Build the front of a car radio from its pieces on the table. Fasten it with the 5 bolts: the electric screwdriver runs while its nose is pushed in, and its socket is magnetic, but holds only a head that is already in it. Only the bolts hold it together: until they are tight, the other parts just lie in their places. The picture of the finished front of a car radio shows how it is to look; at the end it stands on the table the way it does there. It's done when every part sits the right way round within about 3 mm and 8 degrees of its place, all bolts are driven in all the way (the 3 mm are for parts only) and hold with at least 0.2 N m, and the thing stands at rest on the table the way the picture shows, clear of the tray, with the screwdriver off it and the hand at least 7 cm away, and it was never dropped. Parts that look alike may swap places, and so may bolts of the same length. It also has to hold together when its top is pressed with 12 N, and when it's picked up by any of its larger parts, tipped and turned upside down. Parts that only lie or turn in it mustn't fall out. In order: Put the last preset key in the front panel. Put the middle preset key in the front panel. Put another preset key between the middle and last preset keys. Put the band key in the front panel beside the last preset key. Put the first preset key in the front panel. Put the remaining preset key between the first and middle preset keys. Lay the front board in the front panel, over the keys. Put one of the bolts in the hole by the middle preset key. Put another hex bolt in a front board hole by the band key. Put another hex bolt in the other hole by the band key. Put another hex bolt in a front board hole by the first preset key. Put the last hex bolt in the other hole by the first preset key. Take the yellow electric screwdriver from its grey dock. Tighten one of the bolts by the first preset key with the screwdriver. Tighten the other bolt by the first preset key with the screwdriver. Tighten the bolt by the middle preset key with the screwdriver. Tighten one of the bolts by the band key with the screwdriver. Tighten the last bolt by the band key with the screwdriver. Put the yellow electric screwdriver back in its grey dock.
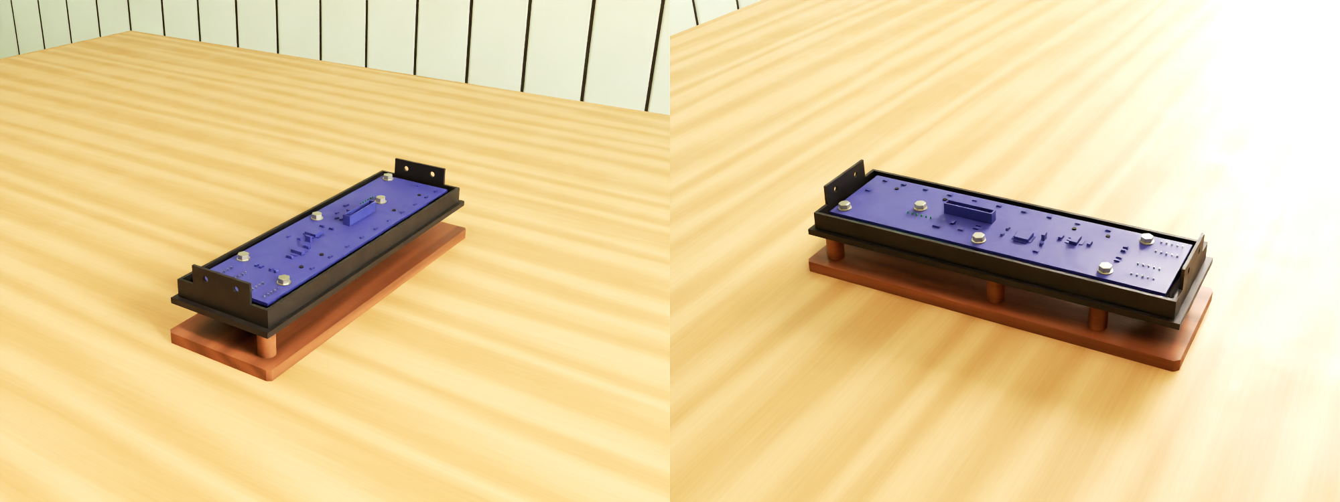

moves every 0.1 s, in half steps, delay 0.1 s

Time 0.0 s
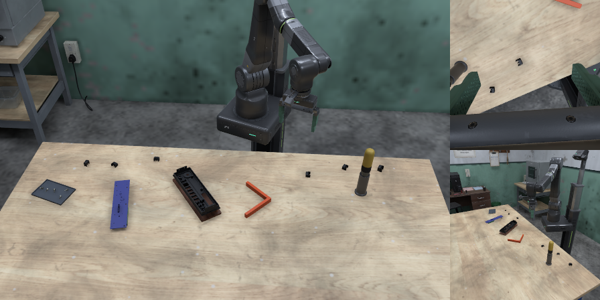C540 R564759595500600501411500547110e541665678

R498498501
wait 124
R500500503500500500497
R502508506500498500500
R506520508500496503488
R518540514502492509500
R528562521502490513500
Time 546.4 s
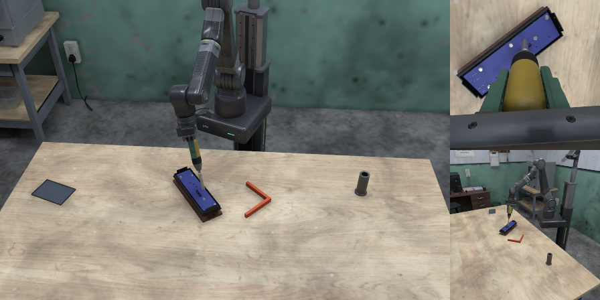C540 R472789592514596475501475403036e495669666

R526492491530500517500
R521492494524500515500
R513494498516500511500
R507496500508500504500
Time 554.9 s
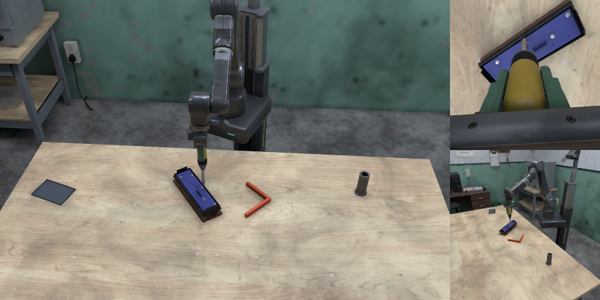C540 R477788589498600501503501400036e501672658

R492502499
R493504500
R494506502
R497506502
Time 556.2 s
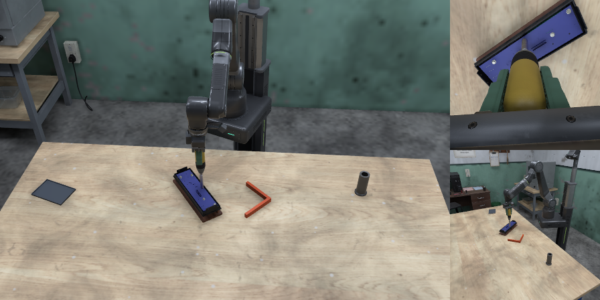C540 R475792588498600501503501400036e500674655

R500504503
R500506503
hold
hold
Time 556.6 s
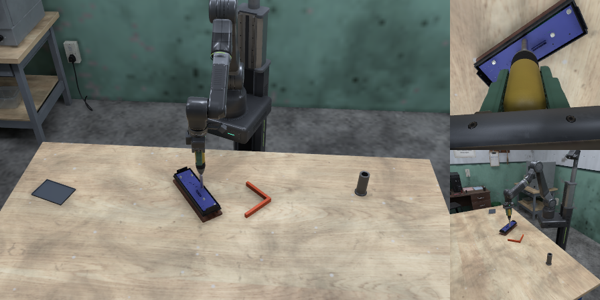C540 R475793588498600501503501400036e500674654

hold
R498504501
hold
hold
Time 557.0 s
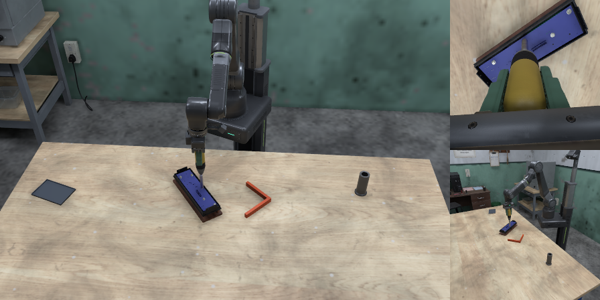C540 R475793588499600501503501400036e500674654

R500504503
hold
R500506503
hold
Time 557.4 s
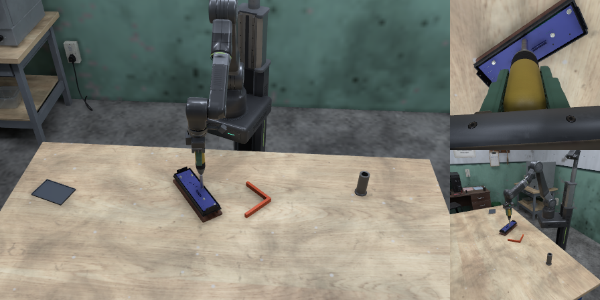C540 R475793588499600501503501400036e500674654

hold
hold
R500506503
hold
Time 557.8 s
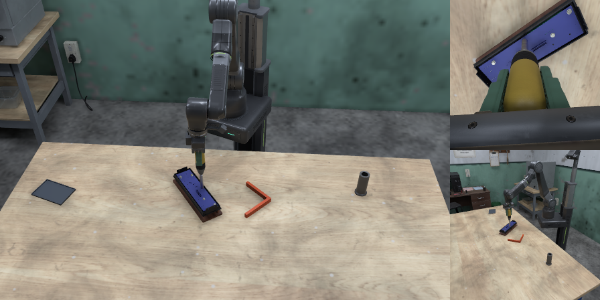C540 R475793588499600501503501400036e500674654

R500506503
R501506502
hold
hold
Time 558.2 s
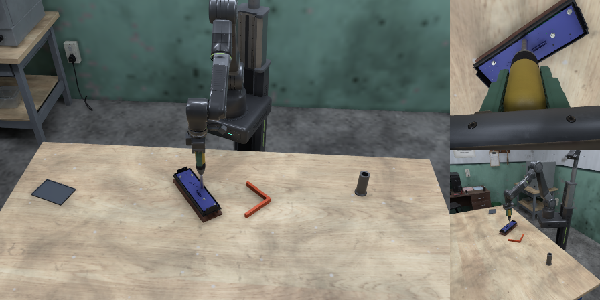C540 R475794588498600501503501400036e500674654

hold
R500506503
hold
hold
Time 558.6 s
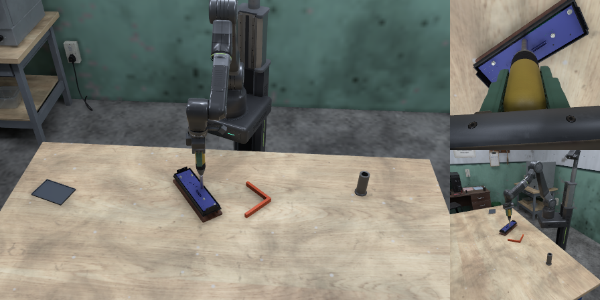C540 R475794588498600501503501400036e500674654

hold
hold
hold
hold
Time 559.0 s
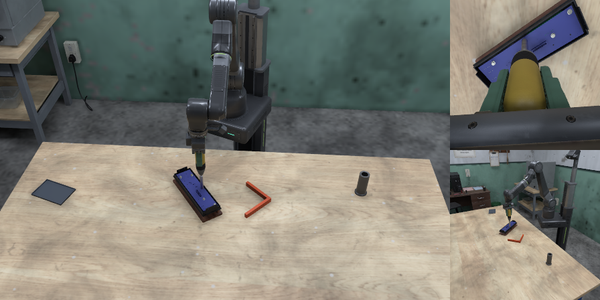C540 R475794588498600501503501400036e500674654

hold
R500506503
R500504503
hold
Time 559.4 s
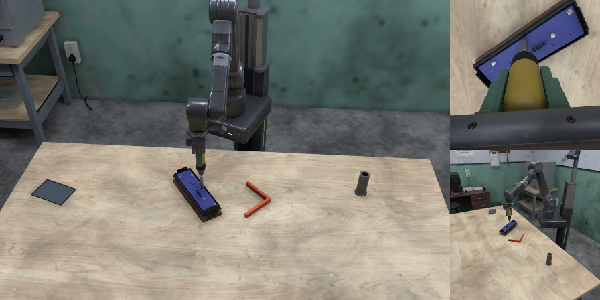C540 R475794588498600501503501400036e500674654

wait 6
R498502504
R495498506496500498500
R492496513492500496500
R488496521487500492500
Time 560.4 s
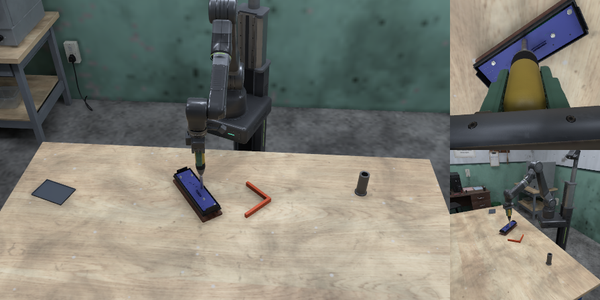C540 R475794589499600500503500400036e499674655

R482500533478500487500
R478504541470500483500
R477508542468500481500
R475510541470502483500
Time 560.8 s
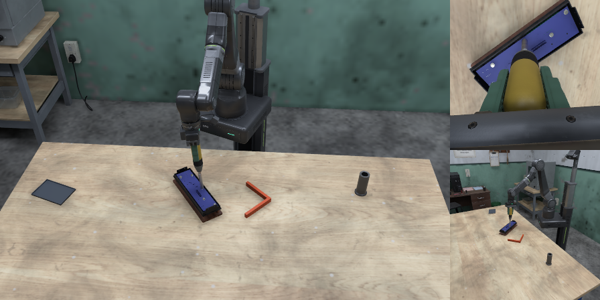C540 R471794595510598482502482402036e496670664

R475514541470502483500
R477512537472500486500
R482506529480500490500
R490500520488500494500
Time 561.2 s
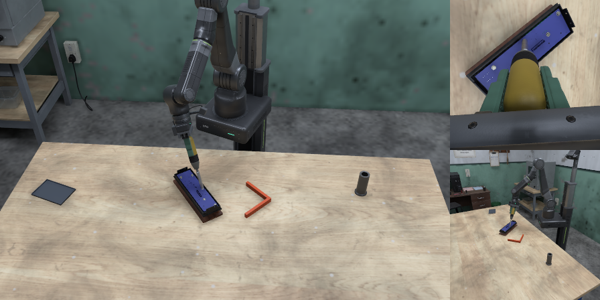C540 R466797603523589460497459409036e488669669

R496494511
R498492507
hold
hold
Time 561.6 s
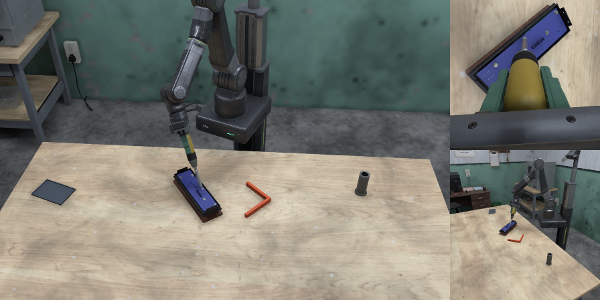C540 R465796605525586455496455411036e486669671

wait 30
R499490506
R499482508
R498474511505500504500
R501470512513500508500
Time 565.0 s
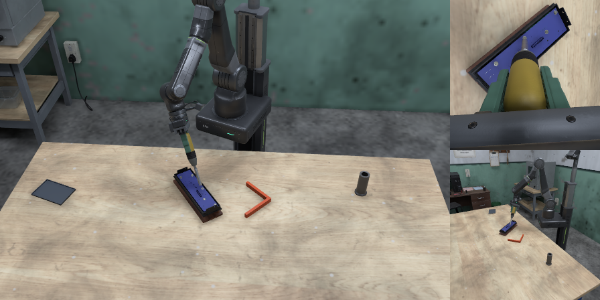C540 R464795606525586455496455411036e487668673

R506472508522500513500
R505478504529500518500
R507480500532500519500
R509482498532500519500
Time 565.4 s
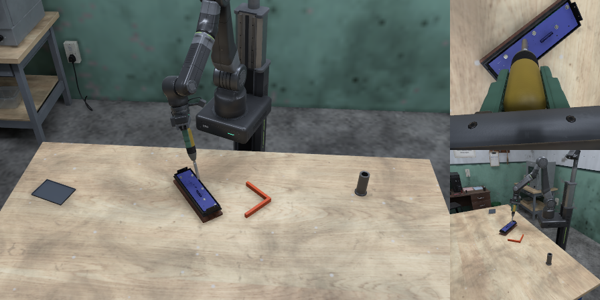C540 R465790608517594470500469405035e493666676

R510490500532500519500
R509492498529500518500
R506494498521500512500
R504498499513500508500
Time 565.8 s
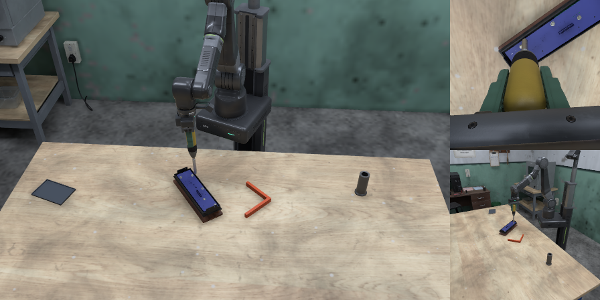C540 R467788608503600494503494400036e497667672

R501498502
hold
hold
hold
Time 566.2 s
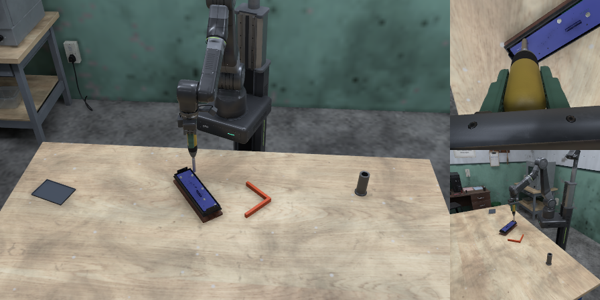C540 R467787607499600500503500400036e498668670

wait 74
R498498501
R496500501
R494502499
R492504499
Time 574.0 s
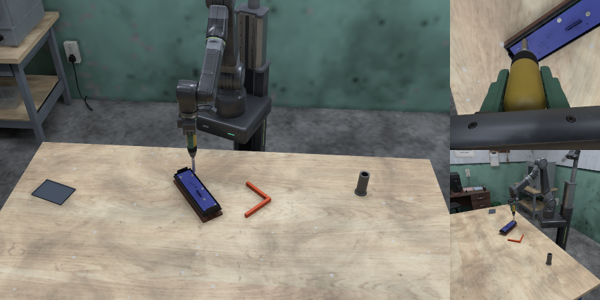C540 R466788607499600500503500400036e497668670

R492504499
R492504499
R494504499
R498506501
